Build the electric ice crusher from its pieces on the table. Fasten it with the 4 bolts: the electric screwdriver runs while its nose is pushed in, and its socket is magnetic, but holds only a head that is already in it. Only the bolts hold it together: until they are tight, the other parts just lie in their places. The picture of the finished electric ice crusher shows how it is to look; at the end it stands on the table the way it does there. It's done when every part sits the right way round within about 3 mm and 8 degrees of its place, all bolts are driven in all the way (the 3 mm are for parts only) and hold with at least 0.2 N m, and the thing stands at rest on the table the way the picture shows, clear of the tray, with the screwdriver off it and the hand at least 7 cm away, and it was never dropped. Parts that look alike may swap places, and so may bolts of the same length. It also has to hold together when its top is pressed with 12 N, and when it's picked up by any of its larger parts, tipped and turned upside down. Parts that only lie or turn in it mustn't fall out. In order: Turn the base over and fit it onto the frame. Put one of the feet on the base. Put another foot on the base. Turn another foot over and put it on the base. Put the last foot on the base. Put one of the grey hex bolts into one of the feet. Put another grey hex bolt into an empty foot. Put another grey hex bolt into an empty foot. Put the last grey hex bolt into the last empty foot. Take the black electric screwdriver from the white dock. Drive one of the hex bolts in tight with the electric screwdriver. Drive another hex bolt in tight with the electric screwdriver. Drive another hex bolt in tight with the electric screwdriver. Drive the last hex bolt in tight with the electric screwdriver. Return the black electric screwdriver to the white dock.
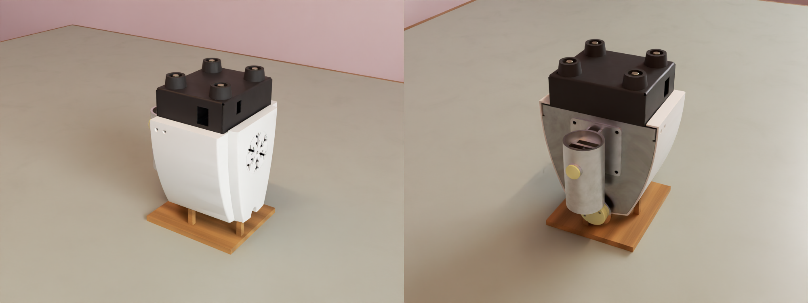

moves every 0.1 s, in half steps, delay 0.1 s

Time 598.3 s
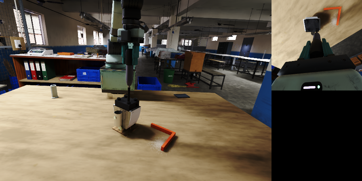C519 R495522392500600500587500451037e477435467

hold
hold
R500510500
R500512500
R500512500
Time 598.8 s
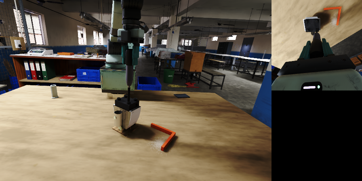C519 R495523392500600500587500451037e477435467

hold
R499512502
hold
R500514500
hold
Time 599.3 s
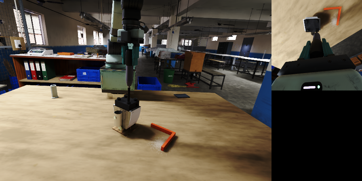C519 R495523392500600500587500451037e477435467

R500512500
hold
R499512502
hold
R500514500
